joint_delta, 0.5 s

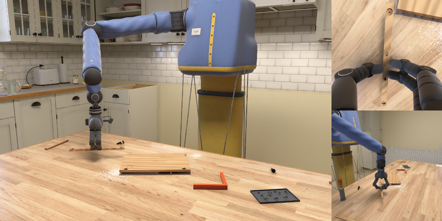R joints 83 35 -119 84 -57 -3 101, 793 -282 53, 0 0 -100, 78 63 0, 8, tips 0 -17 159, 15 13 160, -15 13 160. Torso joints 883. Base. Camera 1829 785 523, -83 -53 -19, -54 84 0

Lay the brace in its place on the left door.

R509438497549491480482492t500505497i500496498m500497499
